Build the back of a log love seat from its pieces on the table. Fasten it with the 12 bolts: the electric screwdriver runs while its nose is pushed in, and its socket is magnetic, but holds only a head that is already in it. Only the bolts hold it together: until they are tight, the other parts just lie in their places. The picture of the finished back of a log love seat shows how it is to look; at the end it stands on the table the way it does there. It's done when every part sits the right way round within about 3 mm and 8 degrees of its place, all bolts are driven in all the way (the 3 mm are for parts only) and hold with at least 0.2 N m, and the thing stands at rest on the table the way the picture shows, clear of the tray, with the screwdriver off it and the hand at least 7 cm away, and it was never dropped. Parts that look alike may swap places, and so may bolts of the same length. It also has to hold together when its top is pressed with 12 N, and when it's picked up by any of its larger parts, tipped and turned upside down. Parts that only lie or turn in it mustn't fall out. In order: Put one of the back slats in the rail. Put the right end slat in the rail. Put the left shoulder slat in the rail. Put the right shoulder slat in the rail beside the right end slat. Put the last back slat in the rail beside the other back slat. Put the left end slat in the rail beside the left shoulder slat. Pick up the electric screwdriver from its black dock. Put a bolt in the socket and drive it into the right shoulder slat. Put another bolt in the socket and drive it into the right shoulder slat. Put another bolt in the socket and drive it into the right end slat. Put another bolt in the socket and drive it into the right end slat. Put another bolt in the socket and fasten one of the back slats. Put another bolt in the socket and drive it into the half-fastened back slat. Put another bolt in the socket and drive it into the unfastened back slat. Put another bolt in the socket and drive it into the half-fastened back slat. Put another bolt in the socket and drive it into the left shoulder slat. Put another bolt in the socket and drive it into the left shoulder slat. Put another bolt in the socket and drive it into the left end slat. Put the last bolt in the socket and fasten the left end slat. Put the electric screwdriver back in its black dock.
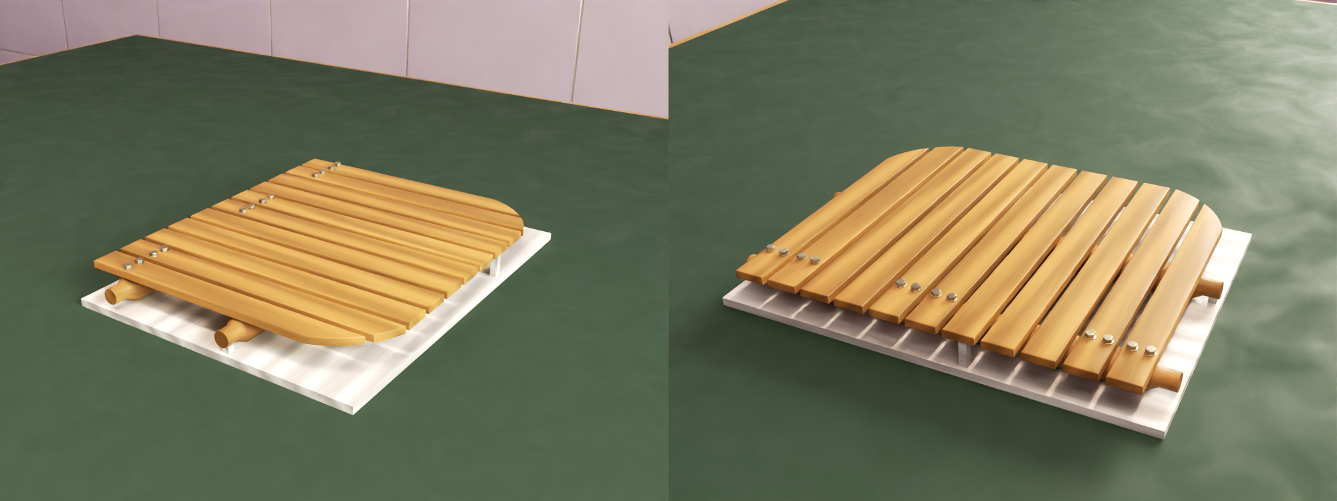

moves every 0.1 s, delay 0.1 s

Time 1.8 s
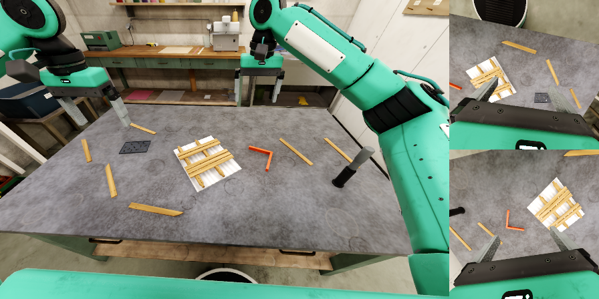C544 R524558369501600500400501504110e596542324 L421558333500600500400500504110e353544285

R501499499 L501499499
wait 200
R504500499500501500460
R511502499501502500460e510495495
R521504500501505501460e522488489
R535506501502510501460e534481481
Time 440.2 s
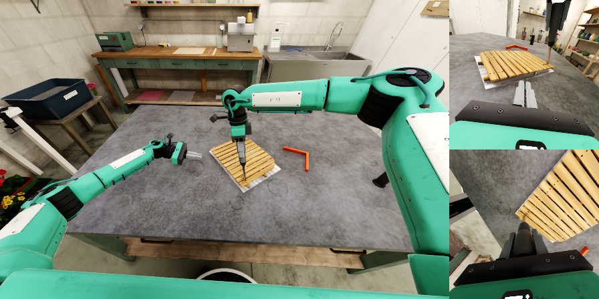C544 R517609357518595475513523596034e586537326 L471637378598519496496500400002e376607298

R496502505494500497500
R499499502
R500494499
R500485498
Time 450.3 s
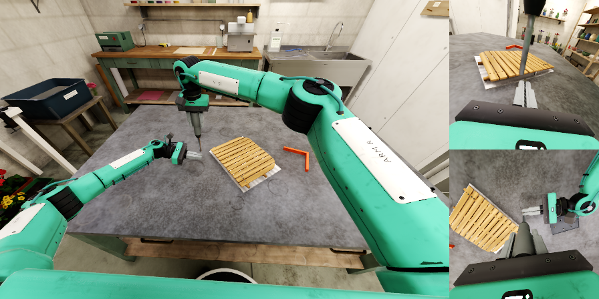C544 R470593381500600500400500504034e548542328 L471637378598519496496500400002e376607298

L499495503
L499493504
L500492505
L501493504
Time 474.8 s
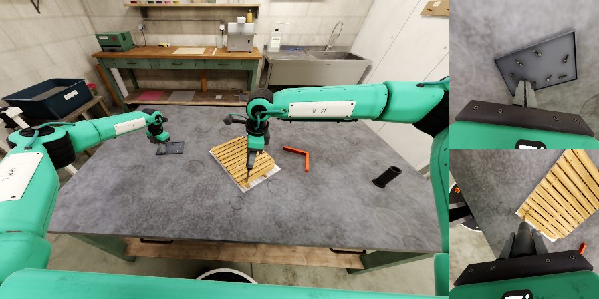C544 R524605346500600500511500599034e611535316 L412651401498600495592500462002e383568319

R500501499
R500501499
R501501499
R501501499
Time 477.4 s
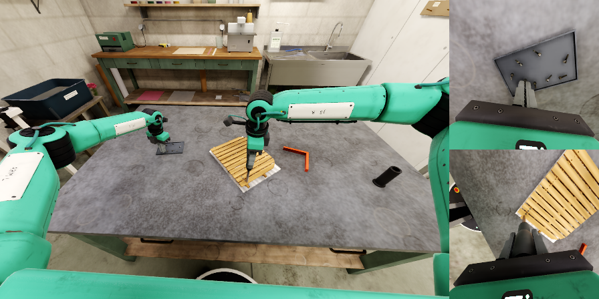C544 R524606346500600500511500599034e611536316 L412651401498600495592500462002e383568319

R500502499 L503490498500501499500
R500503499 L511485495500504495500
R501504499 L524484490500509488500
R501504499 L534487487501515482500
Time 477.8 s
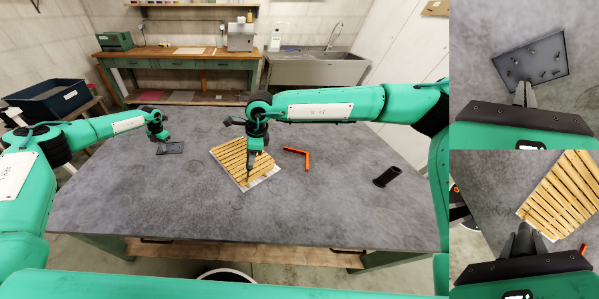C544 R524607346501600500511500599034e611536316 L415647400503600495591495458002e382567318

L538492485502518478500
L537495485504520475500
R500504499 L536496485506521472500e489518489
L535495485508521471500
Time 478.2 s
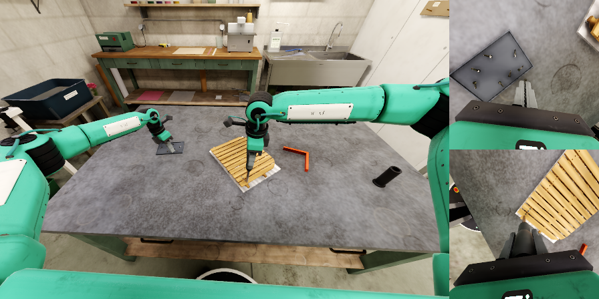C544 R524607346500600500511500599034e611536316 L431644394533594495570471435002e377570314

L534495486510519471500
L533495487513518471500
L532494488515517471500
L531492488516515472500
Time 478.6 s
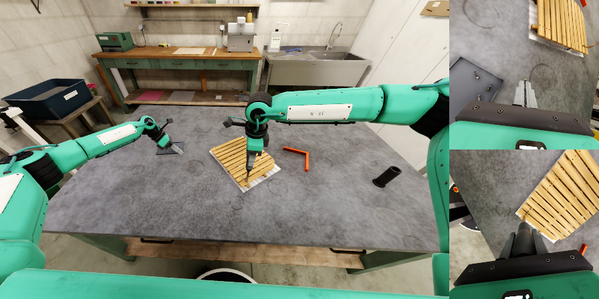C544 R524607346501600500511500599034e611536316 L445642389567574495535462414002e372580308

R500503499 L532492487517513472500
L532492486518511473500
L533492485519509474500
L532493485517507477500
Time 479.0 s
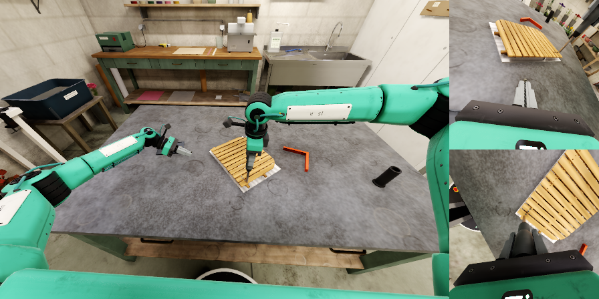C544 R524607346501600500511500599034e611536316 L458639384590544495505479402002e372594303

R501503499 L529494486514504481500
L524496488510502486500
L517498492506501491500
L511498495503501495500
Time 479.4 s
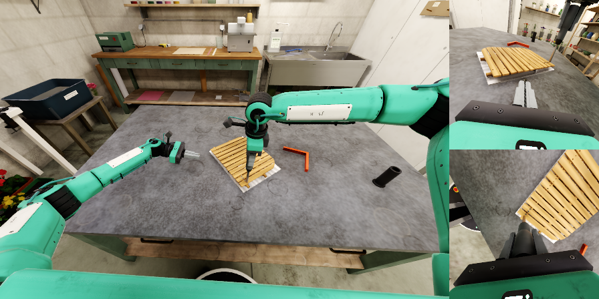C544 R524608346501600500511500599034e611537316 L469637379598522496497498400002e375606299

R500503499
hold
R500503499
hold
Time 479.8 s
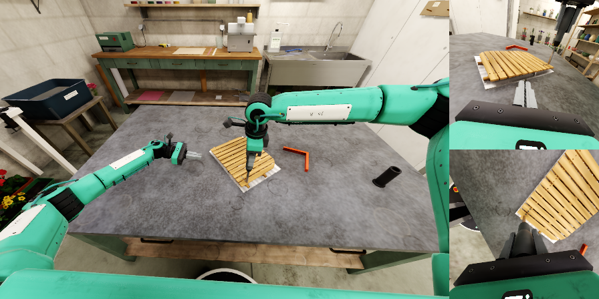C544 R524608346501600500511500599034e611537317 L471637378598519496496499400002e376608298

hold
hold
R500503499
hold
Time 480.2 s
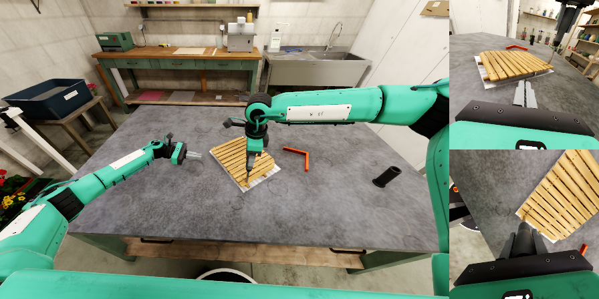C544 R524608346501600500511500599034e611537317 L471637378598519496496499400002e376608298

R501504499
hold
hold
hold
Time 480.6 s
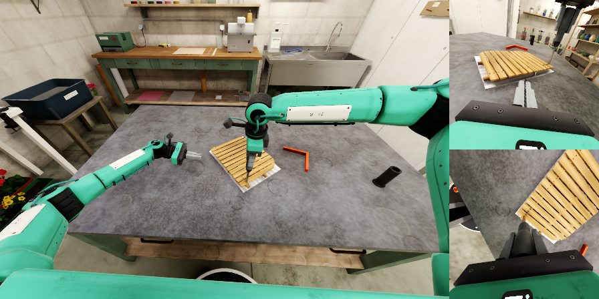C544 R524608346501600500511500599034e611537317 L471637378598519496496499400002e376608298

hold
hold
hold
hold
